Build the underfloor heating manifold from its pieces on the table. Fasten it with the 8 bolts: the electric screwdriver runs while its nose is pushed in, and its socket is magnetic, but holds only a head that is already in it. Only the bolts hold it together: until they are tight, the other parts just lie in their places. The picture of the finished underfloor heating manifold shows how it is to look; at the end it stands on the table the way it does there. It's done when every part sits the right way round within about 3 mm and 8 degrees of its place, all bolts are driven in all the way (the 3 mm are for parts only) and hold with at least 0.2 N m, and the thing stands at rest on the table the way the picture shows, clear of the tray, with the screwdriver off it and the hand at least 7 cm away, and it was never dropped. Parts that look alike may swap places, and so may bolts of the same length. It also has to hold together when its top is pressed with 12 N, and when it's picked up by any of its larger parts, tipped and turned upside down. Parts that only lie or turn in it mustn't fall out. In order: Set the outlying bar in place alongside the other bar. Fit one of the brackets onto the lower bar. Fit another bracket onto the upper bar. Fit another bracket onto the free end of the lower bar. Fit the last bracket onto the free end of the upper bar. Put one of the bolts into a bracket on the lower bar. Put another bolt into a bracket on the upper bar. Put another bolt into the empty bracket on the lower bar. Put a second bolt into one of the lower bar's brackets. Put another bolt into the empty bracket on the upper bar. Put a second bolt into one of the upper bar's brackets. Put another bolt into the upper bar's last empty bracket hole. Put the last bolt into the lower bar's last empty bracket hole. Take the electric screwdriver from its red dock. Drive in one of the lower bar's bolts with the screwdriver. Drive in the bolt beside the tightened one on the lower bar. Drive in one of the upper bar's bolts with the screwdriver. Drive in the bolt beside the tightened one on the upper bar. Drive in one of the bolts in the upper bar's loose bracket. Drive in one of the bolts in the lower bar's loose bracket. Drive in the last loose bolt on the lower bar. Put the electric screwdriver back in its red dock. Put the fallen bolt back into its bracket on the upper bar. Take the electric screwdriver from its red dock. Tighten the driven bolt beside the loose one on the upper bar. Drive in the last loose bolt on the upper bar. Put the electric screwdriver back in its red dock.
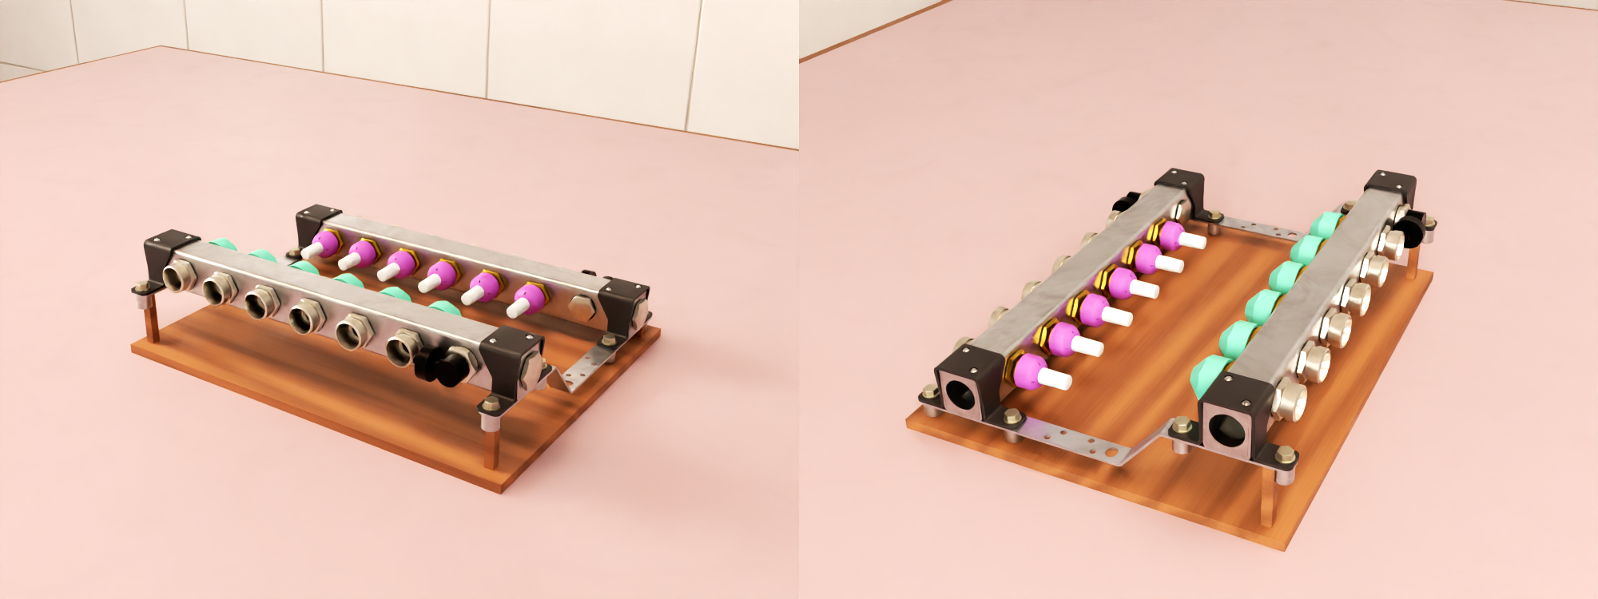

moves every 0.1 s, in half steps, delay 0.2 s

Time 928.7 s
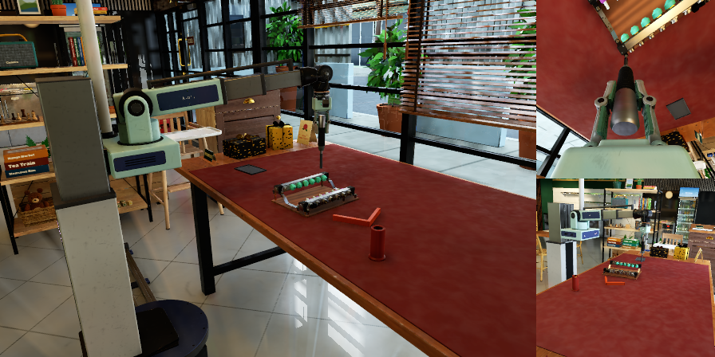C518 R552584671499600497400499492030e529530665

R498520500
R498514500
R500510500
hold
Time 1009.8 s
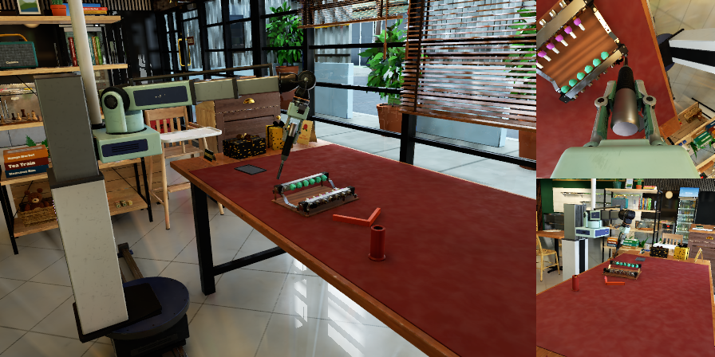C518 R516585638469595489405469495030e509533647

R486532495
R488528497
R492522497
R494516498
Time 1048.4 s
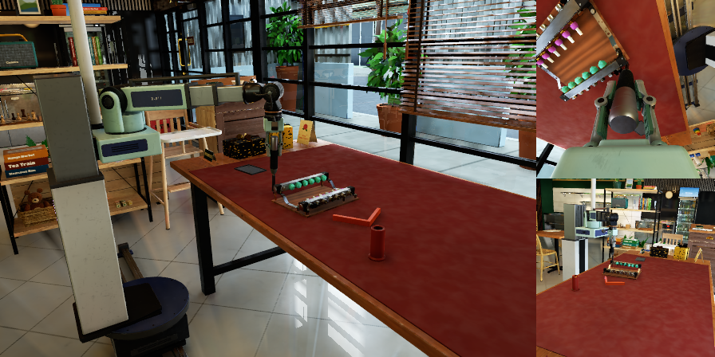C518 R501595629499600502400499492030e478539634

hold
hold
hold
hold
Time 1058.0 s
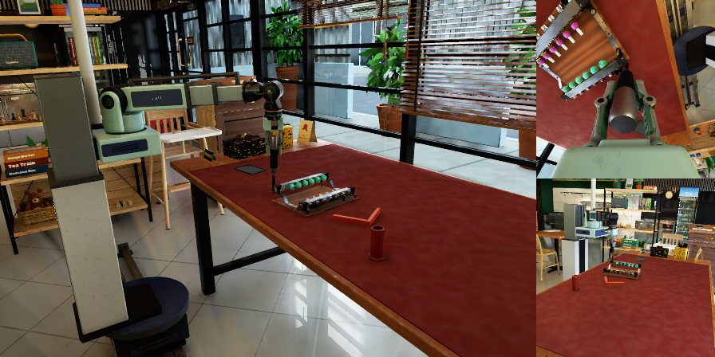C518 R501594629499600502400499492030e478538634

hold
hold
hold
hold
hold
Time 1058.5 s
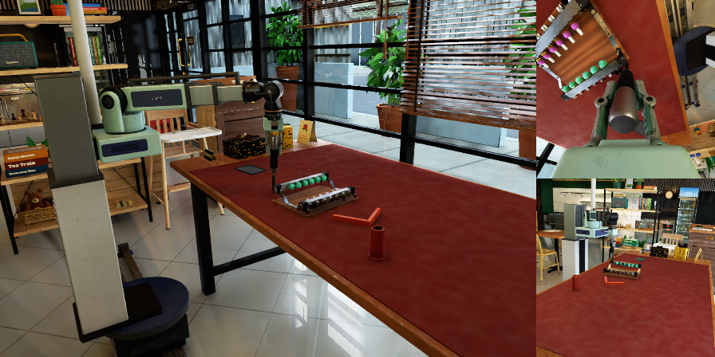C518 R501594629499600502400499492030e478538634

hold
hold
hold
hold
hold
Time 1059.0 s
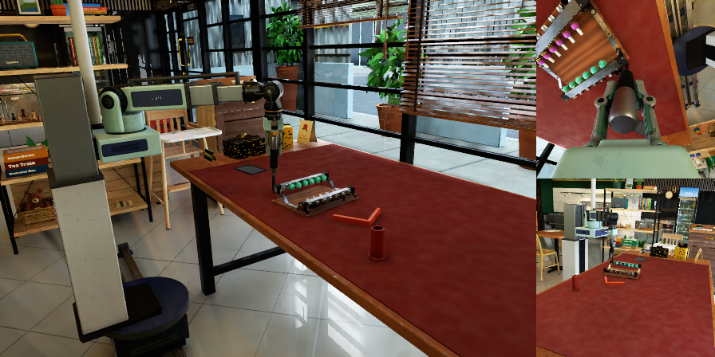C518 R501594629499600502400499492030e478538634

hold
hold
hold
hold
hold
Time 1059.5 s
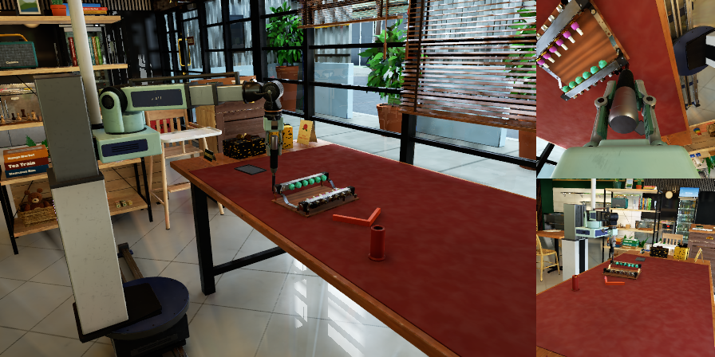C518 R501594629499600502400499492030e478538634

hold
hold
hold
hold
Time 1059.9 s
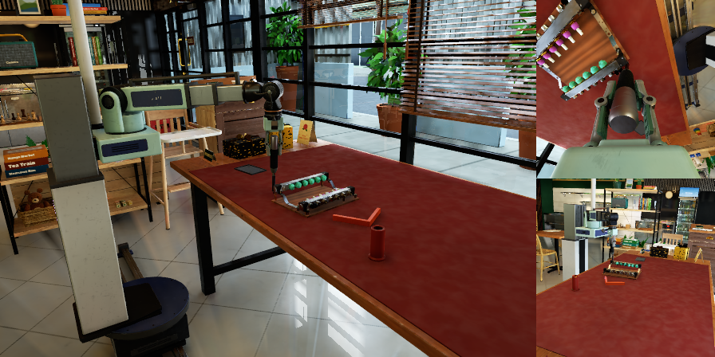C518 R501594629499600502400499492030e478538634

hold
hold
hold
hold
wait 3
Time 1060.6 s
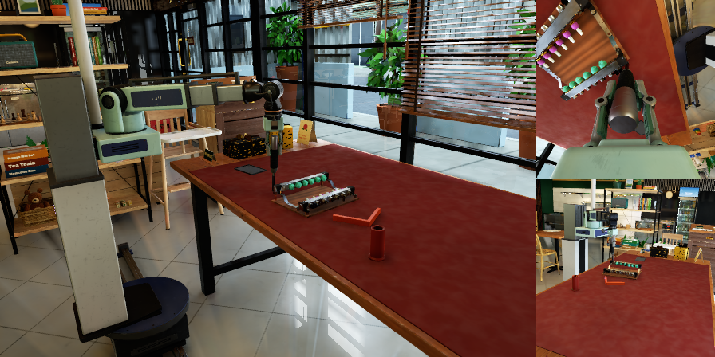C518 R501594629499600502400499492030e478538634

hold
hold
hold
hold
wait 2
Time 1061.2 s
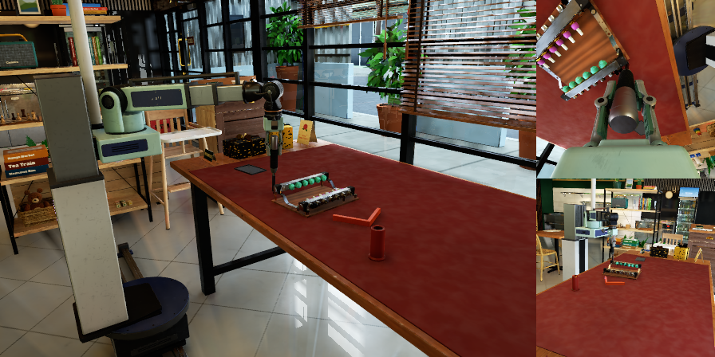C518 R501594629499600502400499492030e478538634

hold
hold
hold
hold
hold
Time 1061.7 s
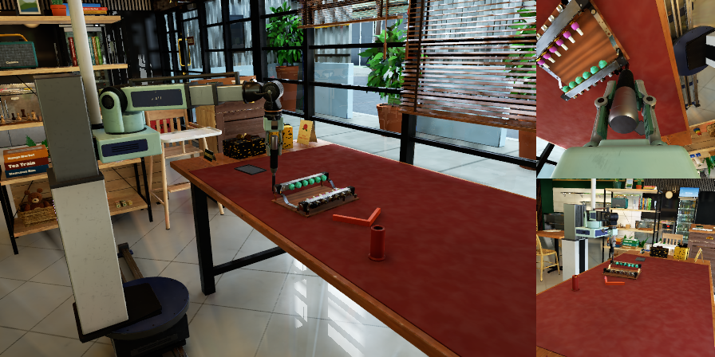C518 R501594629499600502400499492030e478538634

hold
hold
hold
hold
hold
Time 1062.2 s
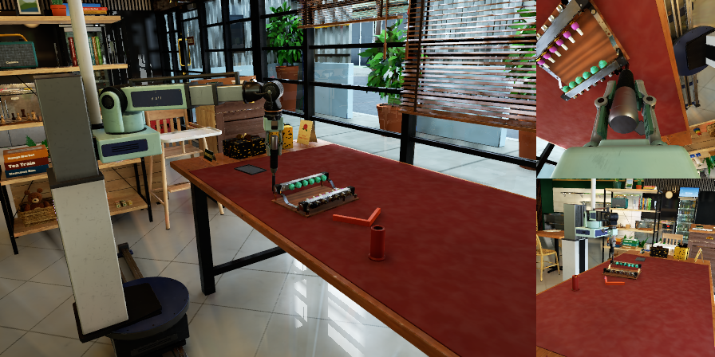C518 R501594629499600502400499492030e478538634

hold
hold
hold
hold
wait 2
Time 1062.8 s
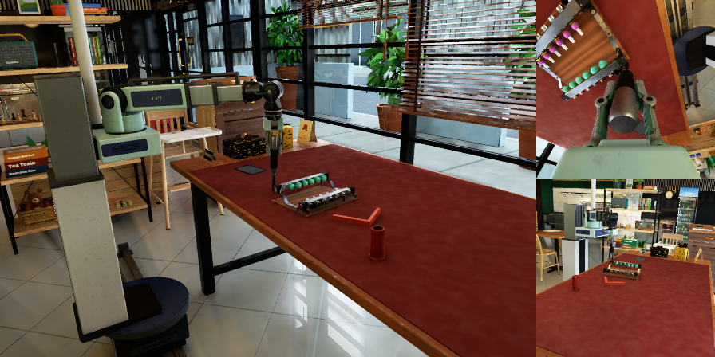C518 R501594629499600502400499492030e478538634

hold
hold
hold
hold
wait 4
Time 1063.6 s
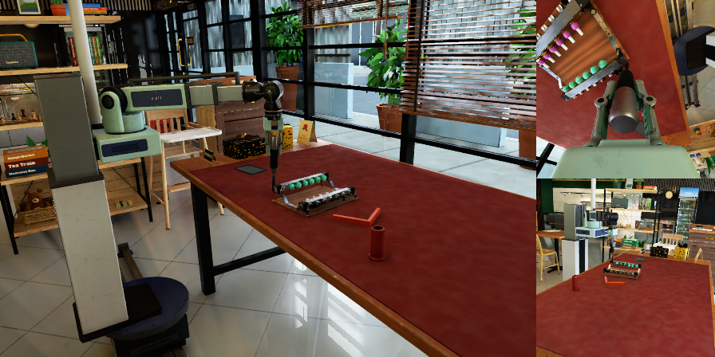C518 R501594629499600502400499492030e478538634

hold
hold
hold
hold
hold
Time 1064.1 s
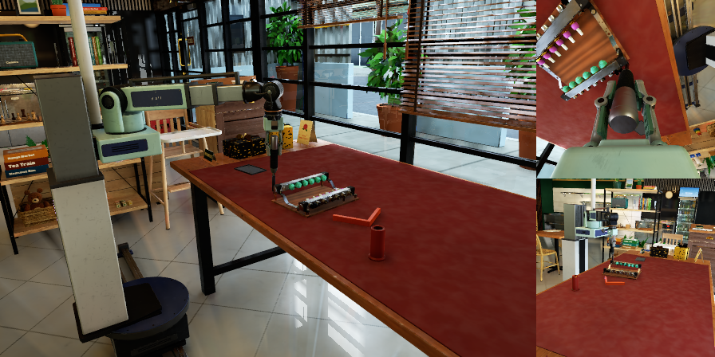C518 R501594629499600502400499492030e478538634

hold
hold
hold
hold
hold
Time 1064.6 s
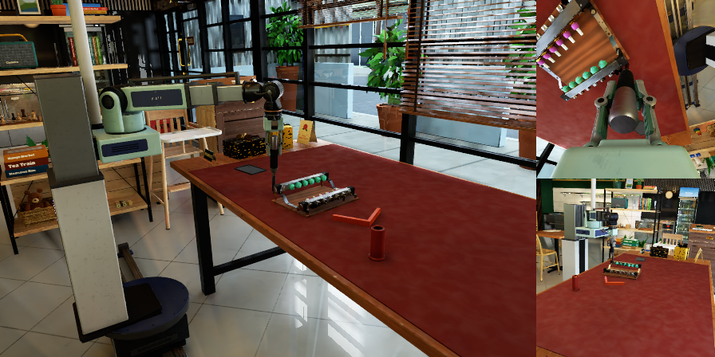C518 R501594629499600502400499492030e478538634

hold
hold
hold
hold
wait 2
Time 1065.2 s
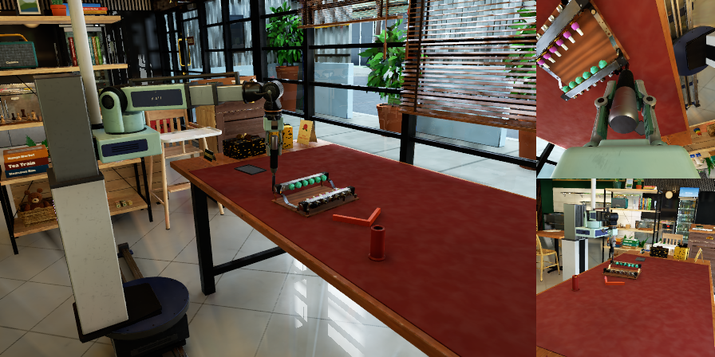C518 R501594629499600502400499492030e478538634

hold
hold
hold
hold
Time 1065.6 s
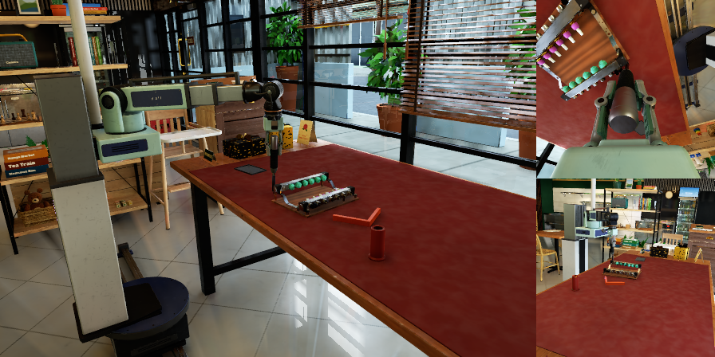C518 R501594629499600502400499492030e478538634

hold
hold
hold
hold
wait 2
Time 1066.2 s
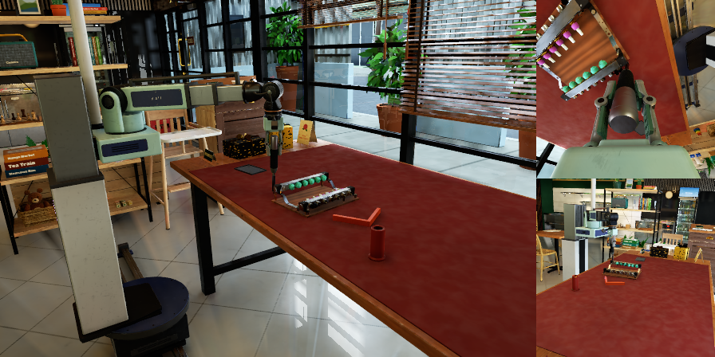C518 R501594629499600502400499492030e478538634

hold
hold
hold
hold
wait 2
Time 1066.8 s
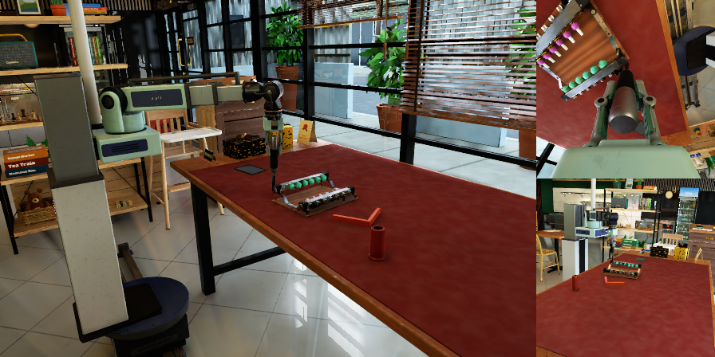C518 R501594629499600502400499492030e478538634

hold
hold
hold
hold
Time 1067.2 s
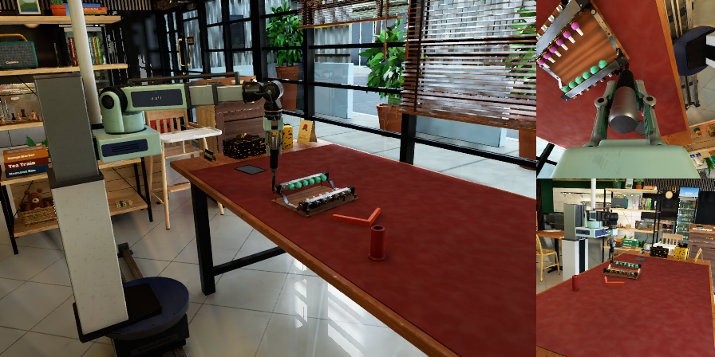C518 R501594629499600502400499492030e478538634

hold
hold
hold
hold
hold
